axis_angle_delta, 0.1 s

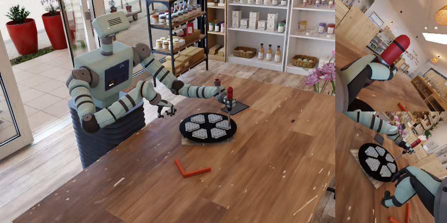R 503 -59 165, 0 0 -100, 64 77 0, 18, tips 14 18 91, 14 60 92, 5 36 62. L 718 144 191, 17 -98 4, -99 -17 -2, 0, tips 30 -55 86, 16 -30 60, 5 -29 59. Base. Camera 1446 -1197 1007, -56 68 -48, 79 60 -7

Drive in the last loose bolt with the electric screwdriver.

right position: 0.0 0.0 0.0; gripper: 1.8; thumb: 0.0 0.0 0.0; middle: 0.0 0.0 0.0
left position: 0.0 0.0 0.2; rotation: 0.80 0.54 0.26 0.1; thumb: -0.1 -0.3 -0.3; index: 0.2 -0.7 -1.5; middle: 0.0 -0.9 -1.2
